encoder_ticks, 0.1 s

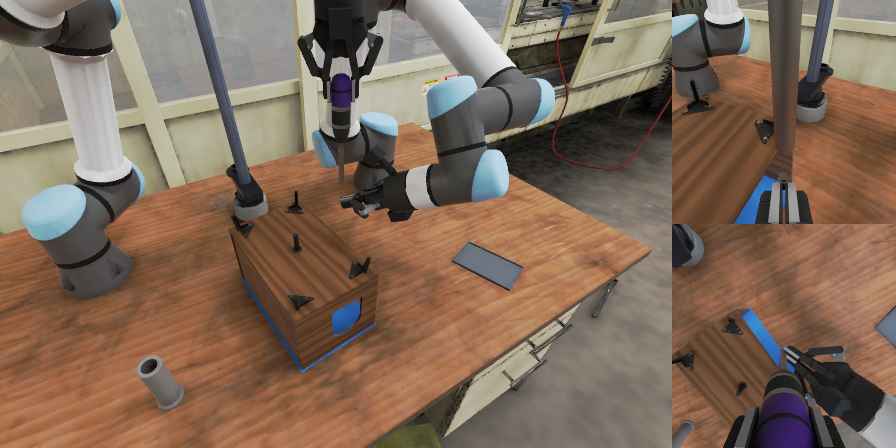R joints 49 16 56 73 90 78, 351 116 1208, 0 1 -100, 50 87 1, 34. L joints 6 13 101 58 59 19, 372 128 978, -76 -44 -48, -50 87 0, 2. Camera 861 -183 1394, -67 38 -64, 50 87 -2
2603,2232,2691,2879,3070,2941,34,2117,2199,3196,2713,2721,2266,2

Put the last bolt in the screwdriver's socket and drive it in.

2603,2231,2696,2883,3070,2941,24,2117,2199,3196,2713,2721,2266,0
